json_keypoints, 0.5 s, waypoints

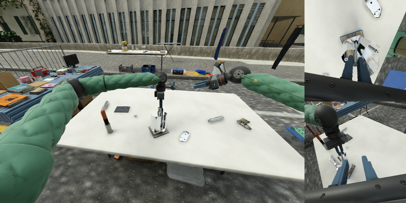R 780 -187 398, 37 78 -50, 90 -43 0, 33. L 764 32 227, -15 -6 -99, -99 -3 15, 11. Base. Camera 152 10 680, 82 12 -56, 14 -99 0
{"right": {"points": [735.8, -280.9, 458.0, 755.8, -175.8, 397.6, 804.0, -198.4, 397.6]}, "left": {"points": [781.1, 39.3, 345.7, 748.1, 31.4, 229.5, 779.1, 32.4, 224.8]}, "base": [0.0, 0.0, 0.000]}

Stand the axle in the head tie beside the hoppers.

{"right": {"points": [735.7, -280.9, 458.3, 755.7, -175.7, 397.9, 803.8, -198.3, 397.9]}, "left": {"points": [750.9, 26.3, 347.6, 735.7, 23.6, 228.2, 755.6, 24.2, 227.3]}}
